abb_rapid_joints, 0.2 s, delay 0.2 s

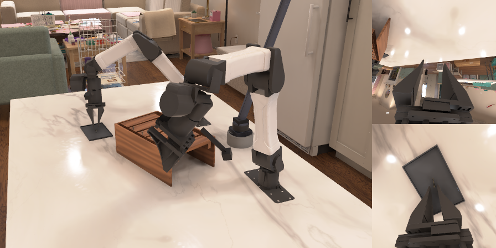R joints -16 39 80 62 68 85, 495 -315 789, 9 37 -93, 98 -20 1, 16. L joints -24 10 78 74 58 -60, 415 396 956, 45 -38 -80, 65 76 0, 45. Camera 699 1231 1443, -33 -86 -40, -93 36 0
T_ROB_R: MoveAbsJ [-16.0,39.1,79.9,62.1,67.8,85.5], vmax, fine, tool0;
T_ROB_R: g_MoveTo 16.1;
T_ROB_L: MoveAbsJ [-24.4,10.4,78.3,73.6,57.6,-59.5], vmax, fine, tool0;
T_ROB_L: g_MoveTo 45.4;

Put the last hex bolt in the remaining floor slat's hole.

T_ROB_R: MoveAbsJ [-17.0,39.0,80.9,61.1,64.7,84.4], vmax, fine, tool0;
T_ROB_R: g_MoveTo 16.3;
